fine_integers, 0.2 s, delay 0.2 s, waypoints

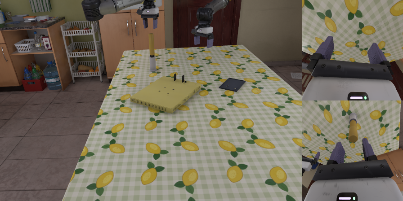R 364 -25 285, 0 0 -100, -65 -76 0, 50. L 480 269 165, 0 0 -100, -95 -31 0, 94. Base. Camera 1802 -447 571, -85 23 -47, 29 95 -6
36432,-2516,28481,-29477,10841,-18,4986,48029,26862,16501,-25388,18503,-45,9400,0,0,0

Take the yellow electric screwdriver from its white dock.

36432,-2516,24481,-29476,10847,-8,4987,48007,26846,16515,-25389,18504,-43,9400,-13,2,1
